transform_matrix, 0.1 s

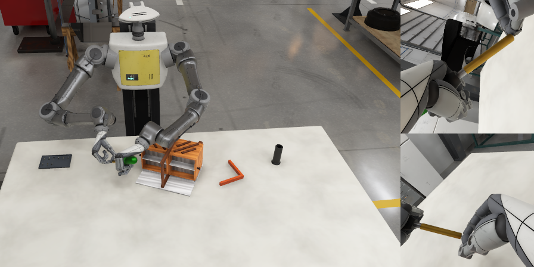R 718 -146 157, 57 63 -52, 56 -77 -31, 0, tips 19 45 122, 19 57 124, 7 47 74, -11 44 66. L 851 -95 181, 68 -14 -72, -21 91 -37, 0, tips 22 -64 115, 22 -41 73, 6 -39 73, -10 -36 67. Base. Camera 2077 -6 1333, -78 15 -60, 15 99 5
right matrix: 0.596 0.561 0.575 0.718 0.111 -0.766 0.633 -0.146 0.795 -0.314 -0.519 0.157; gripper: 0.000; thumb: 0.019 0.045 0.122; index: 0.019 0.057 0.124; middle: 0.007 0.047 0.074; ring: -0.011 0.044 0.066
left matrix: -0.707 -0.209 0.676 0.851 -0.398 0.907 -0.136 -0.095 -0.585 -0.365 -0.724 0.181; gripper: 0.000; thumb: 0.022 -0.064 0.115; index: 0.022 -0.041 0.073; middle: 0.006 -0.039 0.073; ring: -0.010 -0.036 0.067
base: 0.000 0.000 0.000

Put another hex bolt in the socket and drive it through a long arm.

right matrix: 0.591 0.547 0.593 0.719 0.114 -0.784 0.610 -0.146 0.799 -0.293 -0.525 0.155; thumb: 0.020 0.046 0.121; index: 0.020 0.055 0.123; middle: 0.007 0.047 0.075
left matrix: -0.707 -0.211 0.675 0.851 -0.399 0.907 -0.134 -0.095 -0.584 -0.364 -0.726 0.182; thumb: 0.025 -0.071 0.110; index: 0.022 -0.049 0.060; middle: 0.006 -0.048 0.062; ring: -0.011 -0.047 0.059
